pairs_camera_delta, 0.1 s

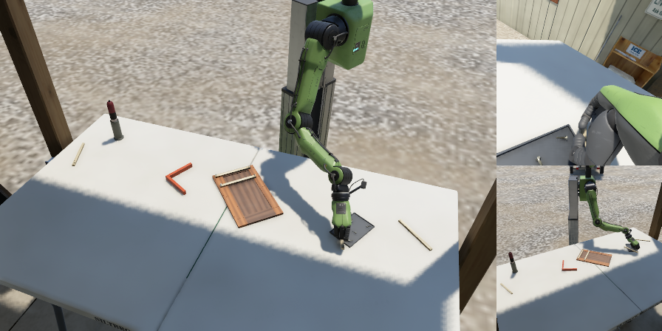R 350 258 1498, 14 84 53, -20 54 -82, 2, tips 17 34 106, 18 60 108, 6 43 75, -10 40 66. Base. Camera 1197, -1 -76 -65

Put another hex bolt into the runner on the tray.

position x=+9 y=+5 z=+5 rotation rx=+0.5 ry=-0.1 rz=-0.7 grip=+1 thumb thumb_x=+0 thumb_y=+0 thumb_z=+0 index index_x=+0 index_y=+0 index_z=+0 middle middle_x=+0 middle_y=+0 middle_z=+0 ring ring_x=+0 ring_y=+0 ring_z=+0 | base forward=+0 left=+0 turn_left=+0.0
